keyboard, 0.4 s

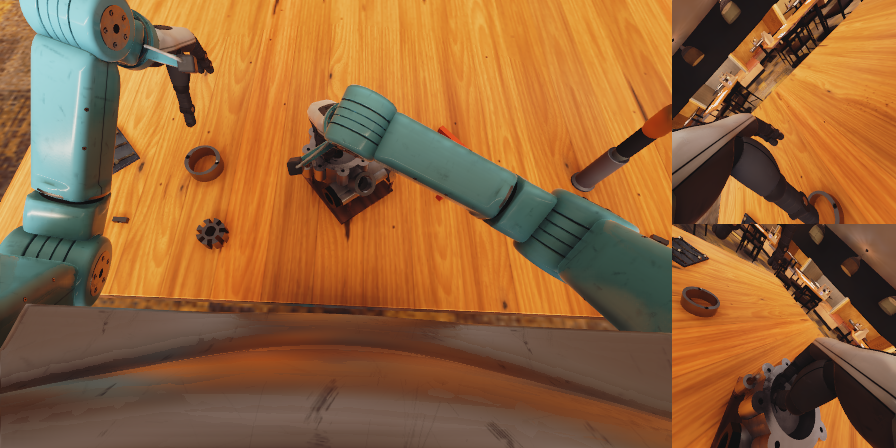R -21 485 361, -2 100 5, -30 -5 95, 1, tips 16 36 124, 16 58 126, 7 45 63. L -231 402 417, -1 100 0, -5 0 -100, 96, tips 15 12 123, 21 -106 124, 4 -106 125. Base. Head 3 66. Camera 593, 0 92 40, 100 0 0

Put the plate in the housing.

R> z9 thumb 0 -6 1 index -1 5 1 middle 0 -1 6
